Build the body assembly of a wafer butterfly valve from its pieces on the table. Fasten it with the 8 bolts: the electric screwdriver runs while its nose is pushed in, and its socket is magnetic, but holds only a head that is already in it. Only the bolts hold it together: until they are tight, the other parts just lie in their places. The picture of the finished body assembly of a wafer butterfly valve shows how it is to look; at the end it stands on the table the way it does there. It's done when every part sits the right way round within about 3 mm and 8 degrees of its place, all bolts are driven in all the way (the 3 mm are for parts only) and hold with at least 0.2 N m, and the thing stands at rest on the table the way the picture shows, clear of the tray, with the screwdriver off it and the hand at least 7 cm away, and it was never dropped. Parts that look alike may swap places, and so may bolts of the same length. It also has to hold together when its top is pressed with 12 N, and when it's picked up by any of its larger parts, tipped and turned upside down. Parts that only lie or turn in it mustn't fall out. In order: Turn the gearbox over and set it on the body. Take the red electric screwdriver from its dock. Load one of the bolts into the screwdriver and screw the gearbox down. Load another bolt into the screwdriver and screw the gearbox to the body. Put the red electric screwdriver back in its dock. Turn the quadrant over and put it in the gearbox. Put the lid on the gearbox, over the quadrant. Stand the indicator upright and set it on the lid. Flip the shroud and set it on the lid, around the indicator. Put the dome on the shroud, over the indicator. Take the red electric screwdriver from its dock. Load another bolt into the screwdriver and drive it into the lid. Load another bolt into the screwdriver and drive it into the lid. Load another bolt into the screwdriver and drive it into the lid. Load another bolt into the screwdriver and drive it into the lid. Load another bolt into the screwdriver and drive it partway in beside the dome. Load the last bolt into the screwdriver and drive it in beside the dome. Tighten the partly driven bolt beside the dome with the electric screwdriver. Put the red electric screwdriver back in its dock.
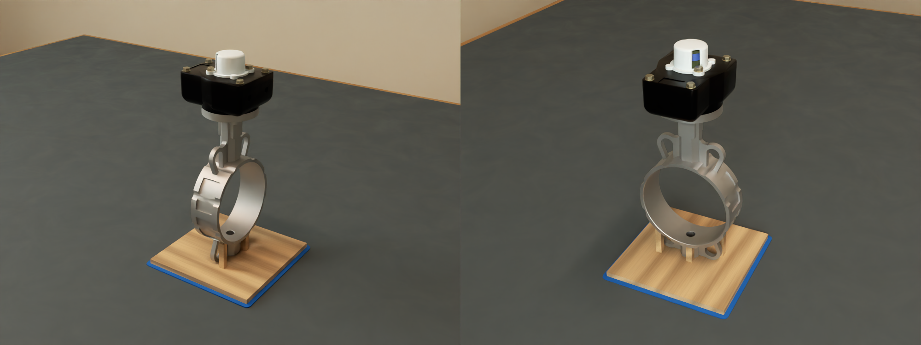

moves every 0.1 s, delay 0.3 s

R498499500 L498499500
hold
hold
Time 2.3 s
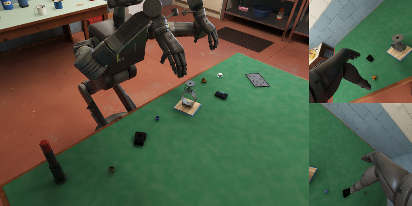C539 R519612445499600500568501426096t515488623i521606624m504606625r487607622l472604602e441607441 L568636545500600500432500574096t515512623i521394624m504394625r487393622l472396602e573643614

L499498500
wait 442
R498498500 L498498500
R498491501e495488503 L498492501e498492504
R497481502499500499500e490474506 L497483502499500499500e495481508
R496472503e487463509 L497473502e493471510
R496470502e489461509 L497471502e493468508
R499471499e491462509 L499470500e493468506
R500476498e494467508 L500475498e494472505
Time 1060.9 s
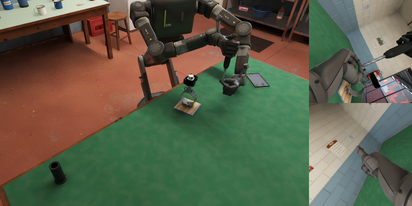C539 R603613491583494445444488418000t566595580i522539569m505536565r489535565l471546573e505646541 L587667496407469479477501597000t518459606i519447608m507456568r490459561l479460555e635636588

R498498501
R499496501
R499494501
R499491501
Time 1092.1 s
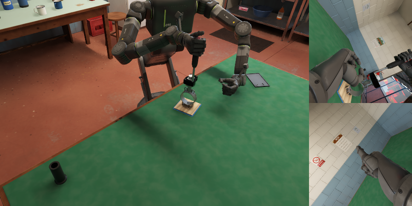C539 R563604483595494470470490405000t566595580i522539568m505536565r489535565l471546573e457645537 L587667496407469479477501597003t518466606i518439608m506457574r490460566l479461559e635636588

hold
hold
hold
hold
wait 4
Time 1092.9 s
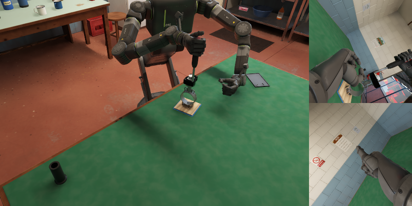C539 R563604483595494470470491405000t566595580i522539568m505536565r489535565l471546573e457645537 L587667496407469479477501597003t518466606i518439608m506457574r490460566l479461559e635636588

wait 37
L500498501
R500500501 L502493500501500502500
R500501501 L505486499503499506500
R500502501 L513480496505498513500
R500504501 L521478493508496520500
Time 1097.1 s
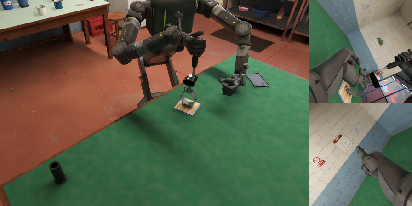C539 R563604483595494470470491405000t566595580i522539568m505536565r489535565l471546573e457645537 L587667496407469479477500597003t518466606i518439608m506457574r490460566l479461559e635636588

L527478491510496525500
R500504500 L531479491511496528500
L533480492510496530500
L534482493509496531500
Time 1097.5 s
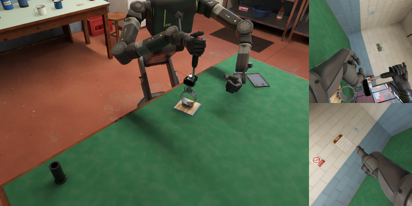C539 R563604483595494471470490405000t566595580i522539568m505536565r489535565l471546573e457646537 L592660494414456474475490596003t518466606i518439608m506457574r490460566l479461559e637634590

L535484494507497531500
R499503500 L537486495507497531500
L537487496506497531500e505500506
L537488498505497532500
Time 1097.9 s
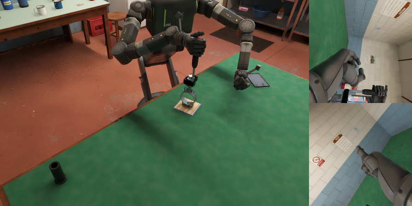C539 R563605483595495471470490405000t566595580i522539568m505536565r489535565l471546573e457646537 L608651490444427461481465592003t518466606i518439608m506457574r490460566l479461559e640634593

L537491499503497532500
L538495501502497532500
R499503500 L538497502501497532500
L537498504500497532500e506501507
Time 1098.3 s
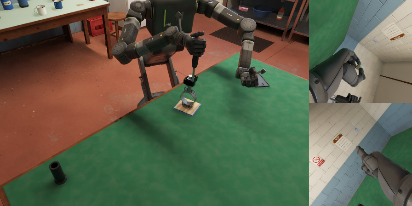C539 R563605483595495471470490405000t566595580i522539568m505536565r489535565l471546573e457646537 L625645489482413453496453588003t518466606i518439608m506457574r490460566l479461559e642635597

L536500506499497533500
R499503500 L536501507498497533500
R499503500 L535503509496497533500
L534506511495496533500
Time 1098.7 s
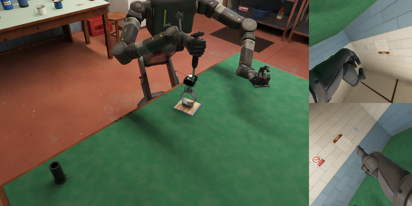C539 R563605483595495471470490405000t566595580i522539568m505536565r489535565l471546573e457646537 L640645489518414453511454588003t518466606i518439608m506457574r490460566l479461559e644636600

L532508512494495534500
L531509512493495534500e503503508
R498503500 L529511514491495533500
L528512515490494533500
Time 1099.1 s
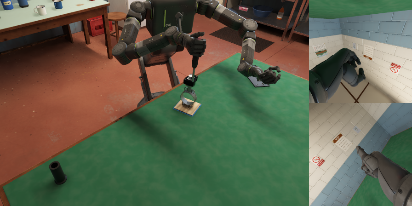C539 R563605483595495471470490405000t566595580i522539568m505536565r489535565l471546573e457646537 L659648494562433460527470592003t518466606i518439608m506457574r490460566l479461559e647638604

L526515517489493533500
R499503500 L523515517488492533500
L520516519487491533500e502505507
L518516519485490533500
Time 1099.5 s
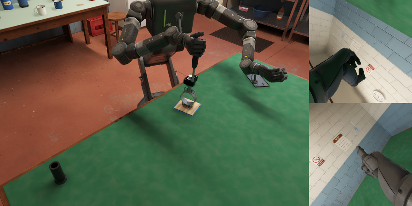C539 R563605483595495471470490405000t566595580i522539568m505536565r489535565l471546573e457646537 L672654500590465472528497596003t518466606i518439608m506457574r490460566l479461559e648640608

L516517520484489532500
R499504500 L514518521484488532500
L510518522483486531500
L508519523482485530500e500507506
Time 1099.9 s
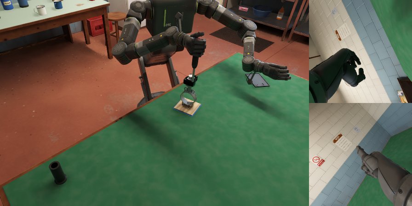C539 R563605483595495471470490405000t566595580i522539568m505536565r489535565l471546573e457646537 L681663508599506487511526596003t518466606i518439608m506457574r490460566l479461559e649643612

L505519523481483529500
L503517523481482529500
L499517523481480528500
L497517524480478527500
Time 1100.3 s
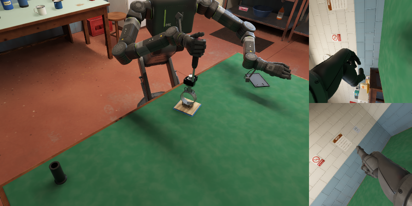C539 R563606483595495471470490405000t566595580i522539568m505536565r489535565l471546573e457646537 L685673517589546499476547585003t518466606i518439608m506457574r490460566l479461559e649646615

L495516524480477526500e498509505
R498503500 L494515524480475525500
L492513524481474524500
R498503500 L489514524481472523500
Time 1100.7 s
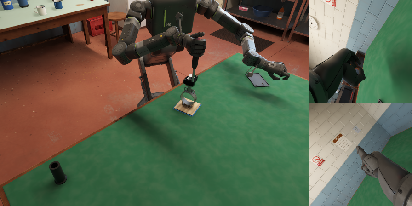C539 R563606483595495471470490405000t566595580i522539568m505536565r489535565l471546573e457646537 L684682527563577503436550558003t518466606i518439608m506457574r490460566l479461559e648650618

L486511525482470522500
L485510525484469520500
R499504500 L485508523486470518500e493511502
L485507521488472516500
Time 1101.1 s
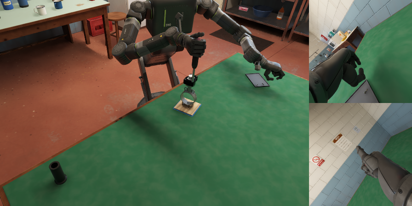C539 R563606483595495471470490405000t566595580i522539568m505536565r489535565l471546573e457646537 L679689537534594496407534515003t518466606i518439608m506457574r490460566l479461559e647655621

L486509517491477512500
L489512513494483508500
L494514507497490505500
L498514502499496502500
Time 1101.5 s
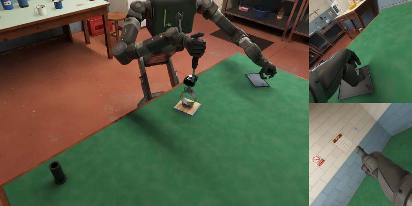C539 R563606483595495471470490405000t566595580i522539568m505536565r489535565l471546573e457647537 L673693545513598486405509471003t518466606i518439608m506457574r490460566l479461559e644660623

L499509500
Ri500502496m500503496r499502496l500500499
Ri500501496 L499500501
hold
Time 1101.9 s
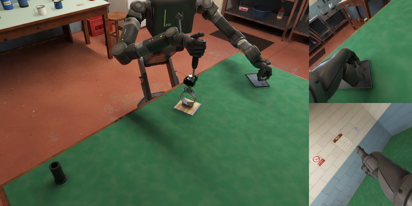C539 R563606483596495471471490405000t566595580i522539568m505535564r489535565l471546573e457647537 L671699548510598483409502459003t518466606i518439608m506457574r490460566l479461559e641664623

R498501500r500502496
R498500500
R498498500 L499498500
R499498500
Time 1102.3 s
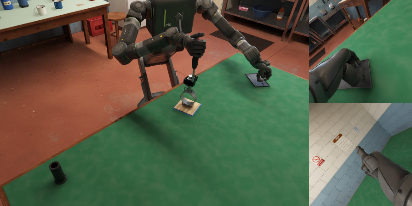C539 R563606483595495471470490405000t566595580i522539568m505535564r488535564l471546573e457647537 L670700548510598483409502460003t518466606i518439608m506457574r490460566l479461559e641664624

R499500500
R498502501
R498504501
hold
